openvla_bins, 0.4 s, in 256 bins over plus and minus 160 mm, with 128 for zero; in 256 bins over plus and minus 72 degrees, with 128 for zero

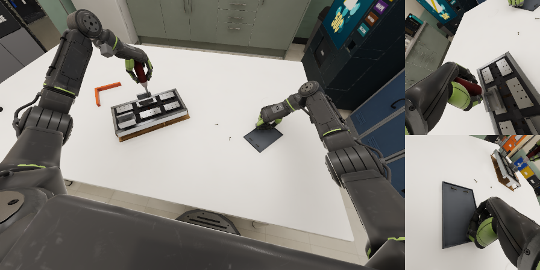R 276 -26 694, -5 57 82, -100 3 -9, 0, tips 19 39 104, 19 56 105, 6 43 69, -10 40 62, -21 40 56. L -237 -230 616, -4 55 84, -84 43 -33, 25, tips 19 -22 124, 23 -62 125, 5 -62 126, -10 -44 56, -22 -42 51. Base. Head 12 56. Camera 556, 0 -56 -83

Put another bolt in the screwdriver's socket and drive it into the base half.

128 129 130 128 128 128 1 127 127 130 128 129 130 128 128 125 128 128 127 128 129 126 128 128 128 128 128 128 26 126 128 128 128 127 128 128 128 128 128 128 128 128 128 128 128 128 128 128 128
